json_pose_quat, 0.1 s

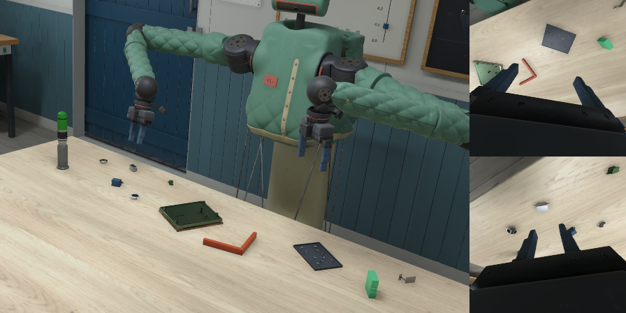R 499 -419 131, 27 2 -96, 18 98 7, 44. L 603 385 311, 0 0 -100, 50 87 0, 110. Base. Camera 2083 1066 898, -79 -51 -35, -57 82 9
{"right": {"position": [0.499, -0.419, 0.131], "rotation": [0.134, 0.096, 0.986, 0.024], "gripper": 0.044}, "left": {"position": [0.603, 0.385, 0.311], "rotation": [0.001, -0.258, -0.966, -0.001], "gripper": 0.110}, "base": [0.000, 0.000, 0.000]}

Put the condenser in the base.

{"right": {"position": [0.479, -0.430, 0.089], "rotation": [0.161, 0.172, 0.971, 0.045]}, "left": {"position": [0.602, 0.385, 0.311]}}
